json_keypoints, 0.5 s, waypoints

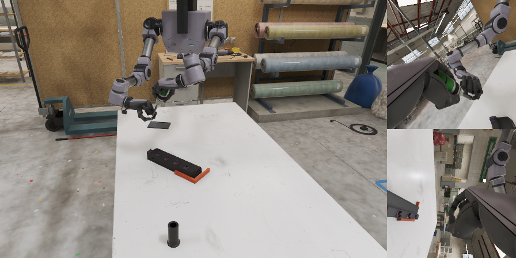R 642 -8 253, 55 66 -51, -65 72 24, 0, tips 15 40 108, 21 51 109, 5 44 66, -12 42 59, -28 39 53. L 648 51 383, -7 -43 -90, 8 90 -44, 29, tips 15 -24 124, 22 -68 125, 5 -68 126, -12 -43 56, -28 -40 51. Base. Camera 1798 491 831, -87 -21 -45, -24 97 2
{"right": {"points": [575.7, -87.0, 313.6, 648.2, -14.7, 250.2, 635.2, -0.3, 255.0], "thumb": [15.5, 39.8, 108.0], "index": [21.2, 50.7, 109.4], "middle": [5.0, 43.7, 66.0], "ring": [-11.6, 41.6, 58.7], "little": [-27.5, 39.4, 53.4]}, "left": {"points": [656.3, 102.6, 490.9, 650.0, 72.6, 372.4, 646.2, 28.9, 393.7], "thumb": [14.7, -24.0, 124.3], "index": [22.4, -68.1, 125.4], "middle": [5.0, -67.5, 125.5], "ring": [-11.8, -42.9, 55.7], "little": [-27.7, -40.1, 50.6]}, "base": [0.0, 0.0, 0.000]}

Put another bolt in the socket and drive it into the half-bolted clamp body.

{"right": {"points": [576.0, -87.0, 313.8, 648.5, -14.7, 250.4, 635.5, -0.3, 255.1], "thumb": [17.4, 42.8, 106.9], "index": [21.2, 47.0, 107.3], "middle": [5.0, 43.7, 66.1], "ring": [-11.7, 41.5, 58.7], "little": [-27.3, 39.6, 52.7]}, "left": {"points": [656.6, 103.0, 492.2, 649.8, 66.2, 377.0, 647.2, 36.1, 391.6], "thumb": [17.5, -52.2, 115.3], "index": [22.4, -55.2, 121.4], "middle": [4.0, -54.5, 120.5], "ring": [-11.6, -43.0, 55.7], "little": [-27.5, -40.2, 50.5]}, "base": [0.0, -0.1, 0.000]}
